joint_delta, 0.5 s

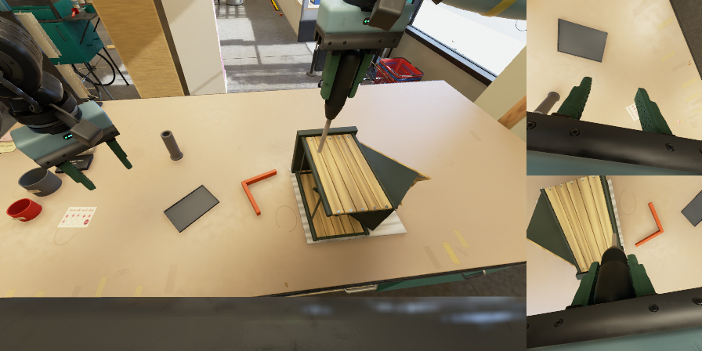R joints 133 28 -85 87 106 -104 55, 513 -134 389, 1 1 -100, -11 99 0, 36. L joints 103 61 -64 119 -86 107 -76, 421 300 273, 0 1 -100, -73 68 1, 60. Torso joints 434. Base. Head 0 52. Camera 174 -1 578, 62 0 -79, 0 -100 0

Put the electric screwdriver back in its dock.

R501500501502501499502490 L500502500503501500501500 B499543589
